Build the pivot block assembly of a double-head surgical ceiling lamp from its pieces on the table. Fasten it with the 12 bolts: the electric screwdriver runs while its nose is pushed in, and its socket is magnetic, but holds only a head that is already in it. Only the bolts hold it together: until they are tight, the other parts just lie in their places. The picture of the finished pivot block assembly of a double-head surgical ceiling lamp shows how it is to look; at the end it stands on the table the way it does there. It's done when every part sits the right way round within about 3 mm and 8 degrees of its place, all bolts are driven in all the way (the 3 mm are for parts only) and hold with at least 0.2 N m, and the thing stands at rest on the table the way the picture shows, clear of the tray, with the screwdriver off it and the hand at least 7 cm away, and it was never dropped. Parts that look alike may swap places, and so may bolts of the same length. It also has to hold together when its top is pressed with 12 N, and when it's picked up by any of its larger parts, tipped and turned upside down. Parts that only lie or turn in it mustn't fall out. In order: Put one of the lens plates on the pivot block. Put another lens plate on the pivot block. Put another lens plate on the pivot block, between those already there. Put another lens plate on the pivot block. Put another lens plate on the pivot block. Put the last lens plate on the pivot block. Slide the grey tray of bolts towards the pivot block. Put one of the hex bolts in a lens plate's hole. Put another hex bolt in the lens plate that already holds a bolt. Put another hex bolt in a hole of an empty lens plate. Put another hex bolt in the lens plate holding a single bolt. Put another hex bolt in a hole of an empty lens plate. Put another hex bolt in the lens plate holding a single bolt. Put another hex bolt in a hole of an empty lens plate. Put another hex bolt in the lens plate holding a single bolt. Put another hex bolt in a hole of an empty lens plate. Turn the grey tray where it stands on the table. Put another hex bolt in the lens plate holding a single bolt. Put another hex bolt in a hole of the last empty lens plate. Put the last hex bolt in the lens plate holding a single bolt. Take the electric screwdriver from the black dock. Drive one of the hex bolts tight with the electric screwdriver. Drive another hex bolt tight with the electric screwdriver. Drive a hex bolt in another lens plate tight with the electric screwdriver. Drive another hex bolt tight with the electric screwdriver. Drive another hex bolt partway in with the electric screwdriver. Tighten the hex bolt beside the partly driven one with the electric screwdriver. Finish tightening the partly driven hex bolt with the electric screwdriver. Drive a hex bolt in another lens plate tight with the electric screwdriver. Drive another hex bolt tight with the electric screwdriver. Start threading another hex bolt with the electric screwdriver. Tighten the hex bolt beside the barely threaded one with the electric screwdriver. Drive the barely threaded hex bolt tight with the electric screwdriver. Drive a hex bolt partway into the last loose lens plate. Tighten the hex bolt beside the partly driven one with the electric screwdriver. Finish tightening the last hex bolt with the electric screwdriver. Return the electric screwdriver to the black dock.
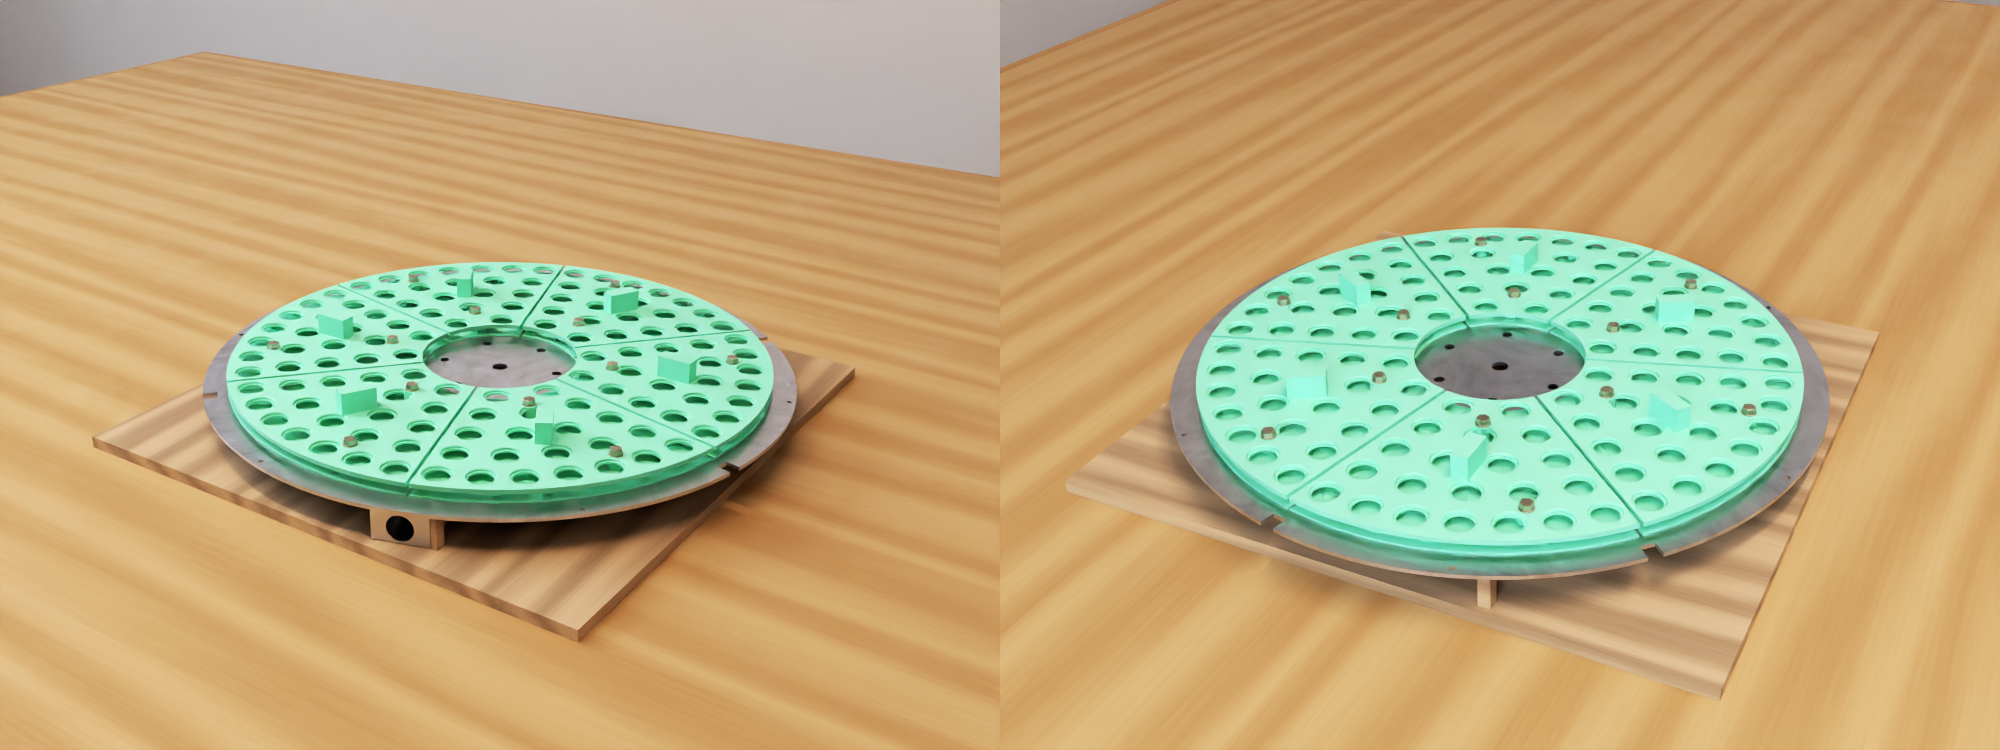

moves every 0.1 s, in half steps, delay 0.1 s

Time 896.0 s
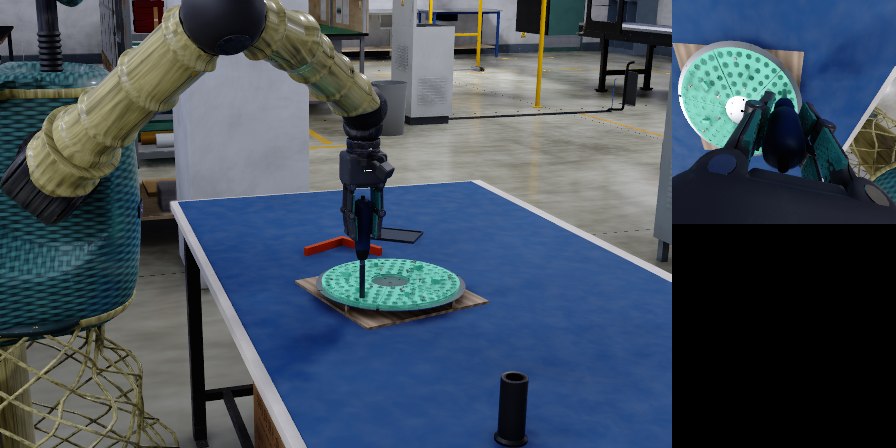C516 R512617656500600501404500472034e461513557

R500506500
hold
R502506501
hold
R501506503
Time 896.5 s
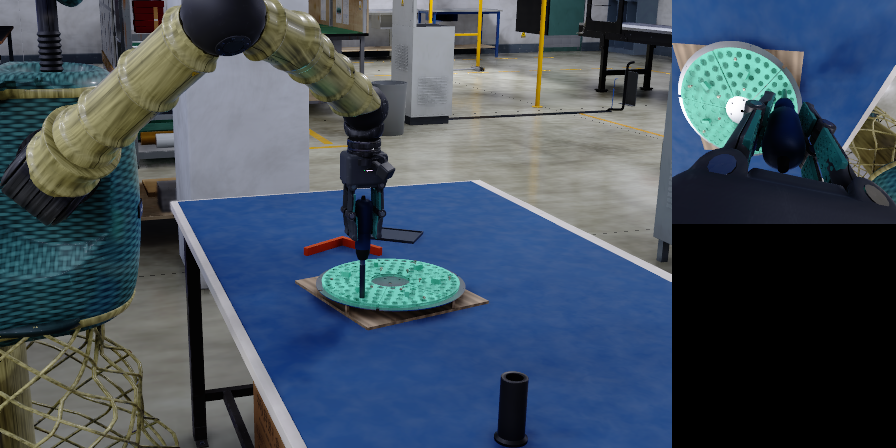C516 R513618656499600501404500472034e461513558

R499506502
R497506501
hold
R498506499
hold
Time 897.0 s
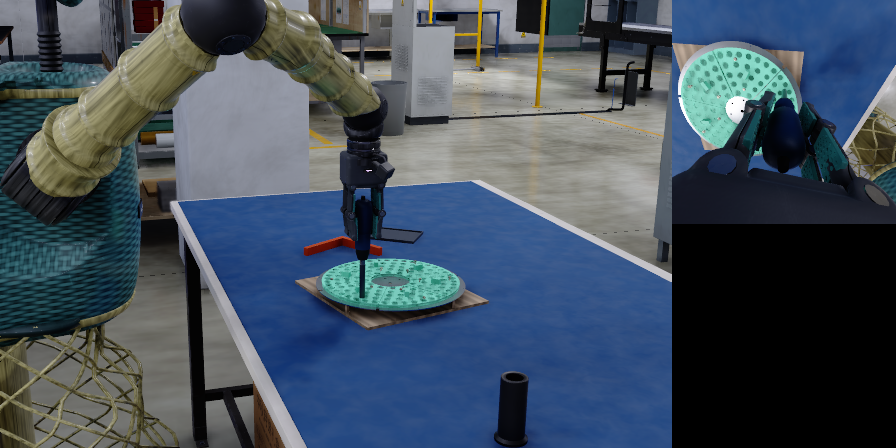C516 R512618656500600501404500472034e461513558

hold
R500508500
hold
R499508502
hold
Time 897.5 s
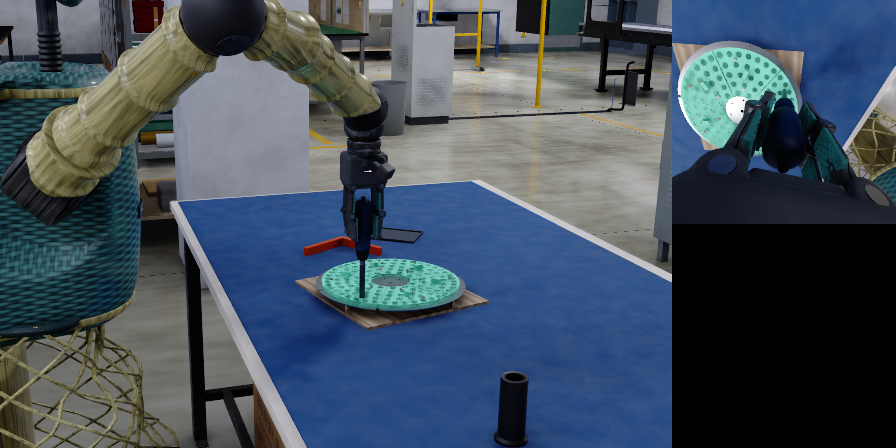C516 R512618656500600501404500472034e461513558

hold
R500508500
hold
hold
hold
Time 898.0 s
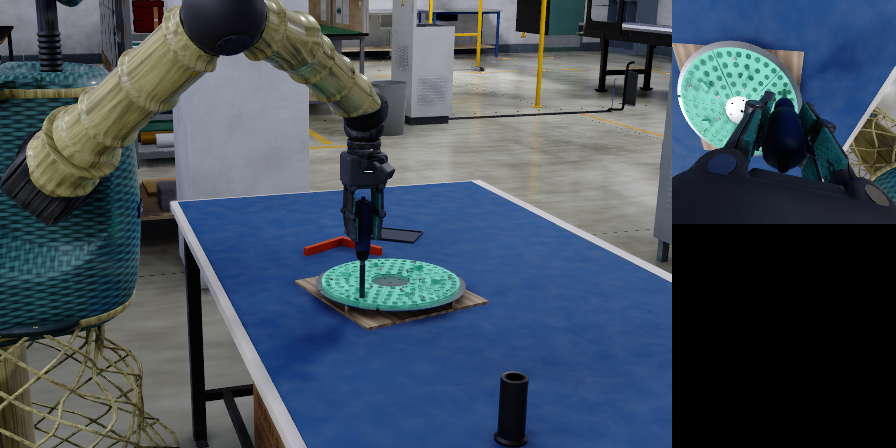C516 R512618656500600501404500472034e461513558

hold
hold
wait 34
R500502500
R500498500e501506494
R500498500
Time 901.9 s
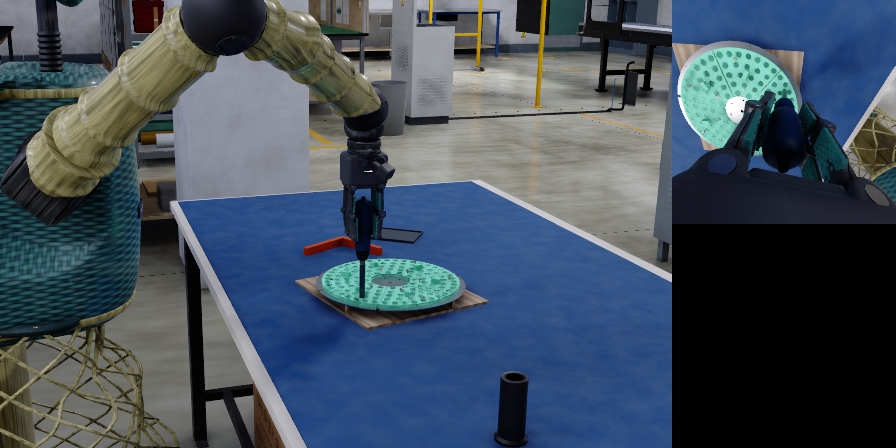C516 R513617656500600501404500472034e461513557

R500498500
R499498502
R499496502
hold
R500494500
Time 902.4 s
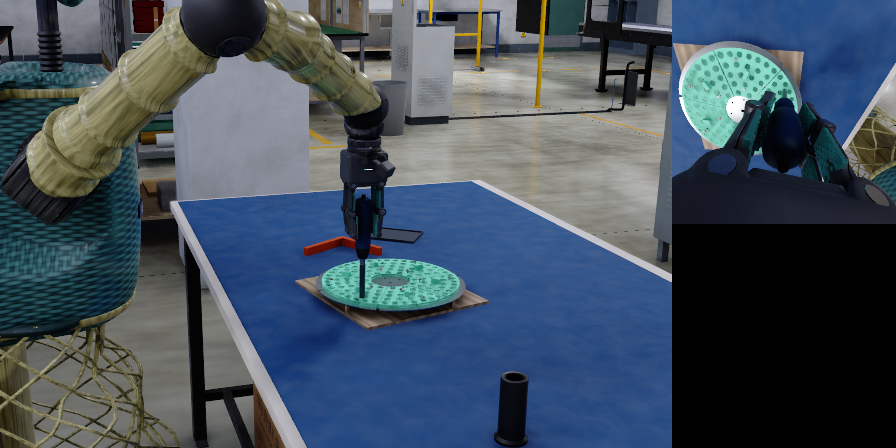C516 R512617656500600501404500472034e461513557

hold
R499492502
R499492502
R499492502
hold
